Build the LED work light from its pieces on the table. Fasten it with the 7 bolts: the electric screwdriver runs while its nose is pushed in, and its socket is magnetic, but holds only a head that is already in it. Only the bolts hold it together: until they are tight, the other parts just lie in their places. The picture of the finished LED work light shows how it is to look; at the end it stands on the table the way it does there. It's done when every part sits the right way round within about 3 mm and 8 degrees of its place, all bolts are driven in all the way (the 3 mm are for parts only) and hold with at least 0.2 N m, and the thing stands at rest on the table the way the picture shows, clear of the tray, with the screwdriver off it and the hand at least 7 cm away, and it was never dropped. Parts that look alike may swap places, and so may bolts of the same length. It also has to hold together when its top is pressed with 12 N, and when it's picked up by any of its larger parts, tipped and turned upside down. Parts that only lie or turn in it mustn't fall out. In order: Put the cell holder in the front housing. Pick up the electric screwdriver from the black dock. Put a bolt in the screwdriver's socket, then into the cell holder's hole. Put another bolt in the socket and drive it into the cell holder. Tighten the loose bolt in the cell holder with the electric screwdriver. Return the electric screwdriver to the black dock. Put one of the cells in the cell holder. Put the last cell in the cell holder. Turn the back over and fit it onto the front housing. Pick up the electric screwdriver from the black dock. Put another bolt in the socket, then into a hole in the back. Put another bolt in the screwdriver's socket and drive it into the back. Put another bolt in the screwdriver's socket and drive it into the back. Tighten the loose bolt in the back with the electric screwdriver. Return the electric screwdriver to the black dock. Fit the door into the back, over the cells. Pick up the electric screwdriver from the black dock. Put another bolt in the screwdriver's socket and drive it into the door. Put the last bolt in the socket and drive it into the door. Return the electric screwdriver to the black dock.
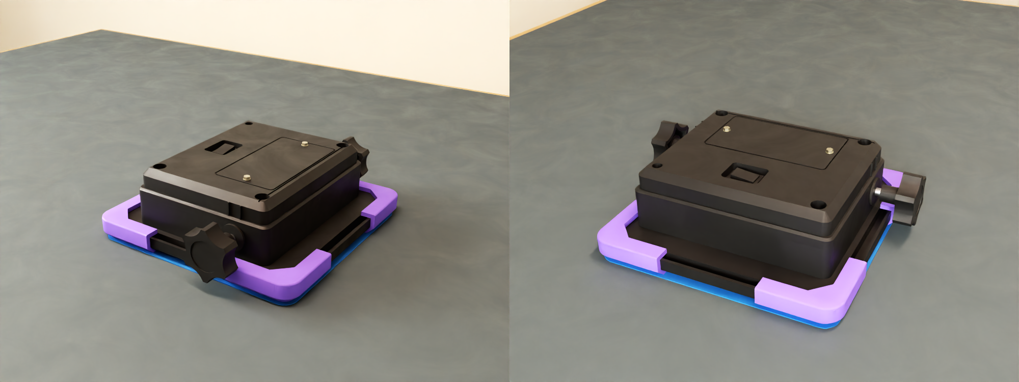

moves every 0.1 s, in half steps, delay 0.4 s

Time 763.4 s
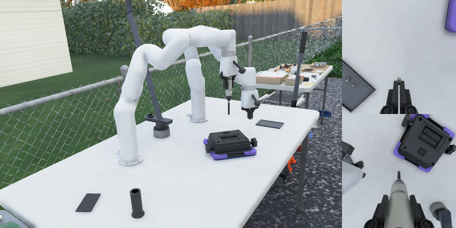C519 R571594628500600499421499439034e476541580 L607650650501598481401499485002e533529699

R493498530500486500500 L442488492446548514500
R492500532500486500500 L439486493447548520500
R494500527500488500500 L433486495449548523500
R492500528500488500500 L427490497451548529500
R490502528500486500500 L422494499454546532500
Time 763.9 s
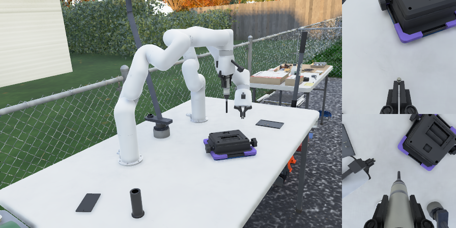C519 R569594636500600499428499431034e478542582 L595648649483579442404499527002e529529706

R494502525500488500500 L429498501462540532500
R497502518500492500500 L437502502469534527500
R498500513500494500500 L460504501481524519500
R499496509 L477504499489514512500
L492502501
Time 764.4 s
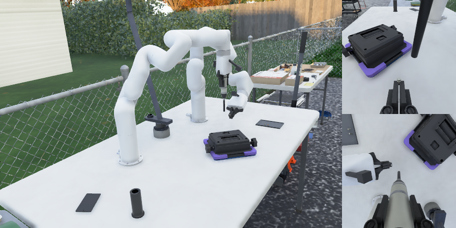C519 R567595643500600499437499423034e479543585 L577645647443543430422500563002e549530702

hold
hold
R500498500
L500500500500502500500
hold
